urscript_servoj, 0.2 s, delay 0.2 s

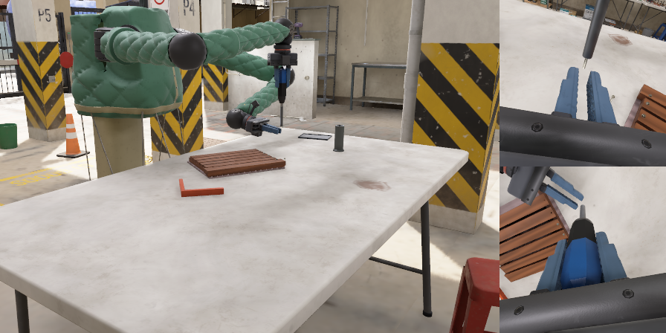R joints 88 28 -81 107 -90 98 -51, 707 16 294, 1 -1 -100, 76 65 0, 31. L joints 72 35 -111 125 -24 -87 -75, 689 17 104, 98 -14 -15, -14 -99 1, 12. Torso joints 659. Base. Camera 1387 -1719 470, -41 87 -27, 90 43 0
servoj([1.5386, 0.4859, -1.4149, 1.8701, -1.5697, 1.7187, -0.8902]) # right
rq_move(183) # right
servoj([1.2532, 0.6072, -1.9348, 2.1852, -0.4145, -1.5214, -1.3004]) # left
rq_move(228) # left
set_torso([0.659])
set_base([0.000, 0.000, 0.0000])

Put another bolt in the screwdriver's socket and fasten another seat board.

servoj([1.5247, 0.5248, -1.4178, 1.9193, -1.5773, 1.7114, -0.8811]) # right
rq_move(255) # right
servoj([1.2479, 0.5641, -1.9143, 2.2467, -0.2378, -1.5475, -1.3652]) # left
set_torso([0.661])
set_base([0.000, 0.000, 0.0001])
